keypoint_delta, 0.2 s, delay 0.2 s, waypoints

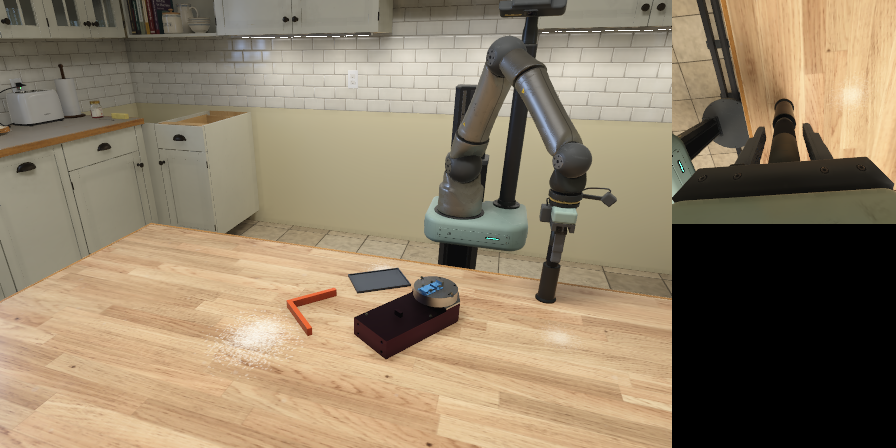R 516 477 958, 0 100 0, -34 0 -94, 52. Base. Camera 608, -1 38 92, 100 2 0

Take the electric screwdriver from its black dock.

R500499501483501450518501547 B500500500
